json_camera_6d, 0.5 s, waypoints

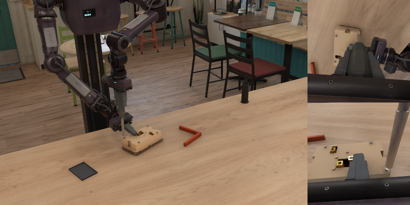R -93 145 1730, 69 53 -49, -71 33 -63, 0. L -147 2 1641, 3 91 41, -75 -25 61, 31. Base. Camera 1662, -5 -91 -41
{"right": {"position": [-0.093, 0.145, 1.730], "rotation": [0.172, -0.778, -0.604, -0.707, 0.330, -0.626], "gripper": 0.000}, "left": {"position": [-0.147, 0.002, 1.641], "rotation": [-0.655, 0.330, -0.680, -0.755, -0.245, 0.608], "gripper": 0.031}, "base": [0.000, 0.000, 0.000]}

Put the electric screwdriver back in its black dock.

{"right": {"position": [-0.095, 0.150, 1.735], "rotation": [0.189, -0.769, -0.611, -0.706, 0.326, -0.629], "gripper": 0.000}, "left": {"position": [-0.148, -0.008, 1.636], "rotation": [-0.655, 0.330, -0.680, -0.755, -0.247, 0.607], "gripper": 0.000}, "base": [0.000, 0.000, 0.000]}
